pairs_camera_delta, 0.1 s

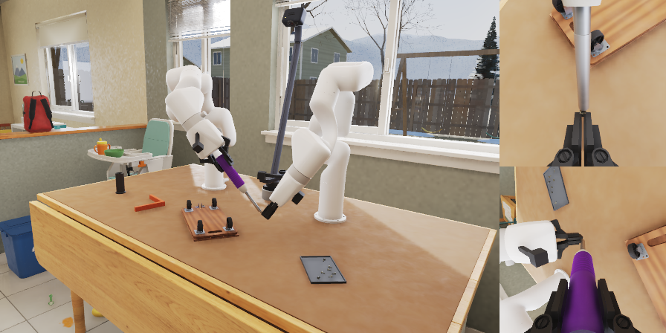R -87 -14 1170, 60 80 2, -76 56 33, 31. L 64 148 1167, -57 76 31, 25 -20 95, 2. Camera 500, 2 -98 -21

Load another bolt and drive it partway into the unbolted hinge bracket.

R: position x=+0 y=-1 z=+0 rotation rx=-0.1 ry=+0.0 rz=-0.2 grip=-31 | L: position x=-4 y=-3 z=-1 rotation rx=+0.0 ry=+0.1 rz=+0.0 grip=-2
